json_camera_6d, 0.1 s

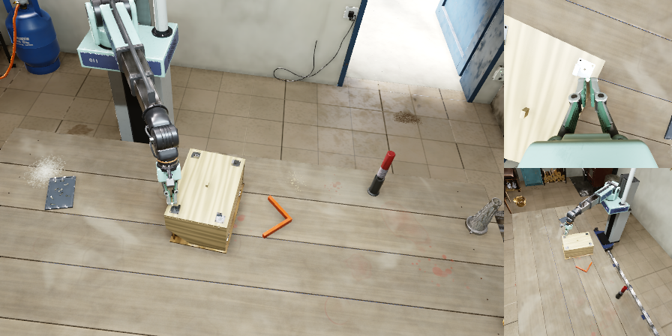R -265 103 1424, -1 86 51, -96 14 -24, 6. Base. Camera 1339, 8 -65 -75
{"arm": {"position": [-0.265, 0.103, 1.424], "rotation": [0.272, 0.496, -0.825, -0.962, 0.135, -0.236], "gripper": 0.006}, "base": [0.000, 0.000, 0.000]}

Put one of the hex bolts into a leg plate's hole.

{"arm": {"position": [-0.265, 0.104, 1.425], "rotation": [0.271, 0.495, -0.825, -0.962, 0.135, -0.235], "gripper": 0.000}, "base": [0.000, 0.000, 0.000]}
